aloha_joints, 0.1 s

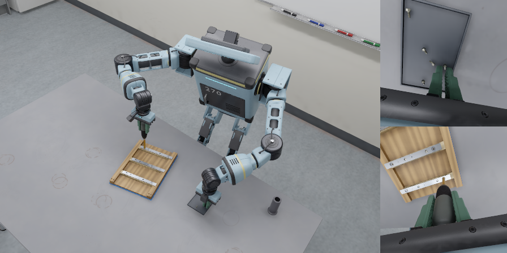R joints 108 55 -81 113 -93 94 57, 466 -264 932, 0 0 -100, 0 -100 0, 31. L joints 101 23 -94 64 -98 75 -144, 607 179 775, 0 0 -100, 12 99 0, 7. Torso joints 415. Base. Camera 1515 462 2212, -65 -29 -70, -47 88 7
[1.767, 0.408, -1.645, 1.121, -1.710, 1.314, -2.521, 0.06, 1.883, 0.954, -1.420, 1.964, -1.631, 1.636, 0.998, 0.28, 0.415, 0.000, 0.000, 0.000]

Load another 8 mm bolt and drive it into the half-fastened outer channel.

[1.767, 0.407, -1.645, 1.118, -1.710, 1.313, -2.522, 0.08, 1.880, 0.955, -1.421, 1.965, -1.635, 1.631, 0.998, 0.00, 0.415, 0.000, 0.000, 0.000]
